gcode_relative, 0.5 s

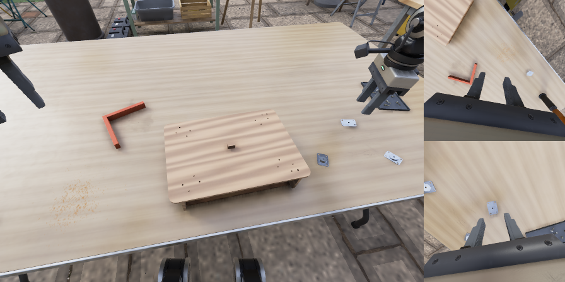R 525 -429 78, 0 1 -100, 98 -21 0, 43. L 330 290 243, 0 0 -100, -64 77 0, 40. Base. Head 0 52. Camera 115 0 433, 62 0 -79, 0 -100 0

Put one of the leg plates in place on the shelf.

T1 G91 G1 X-6.4 Y-10.7 Z-43.7 A0.0 B0.0 C0.0 S37.8
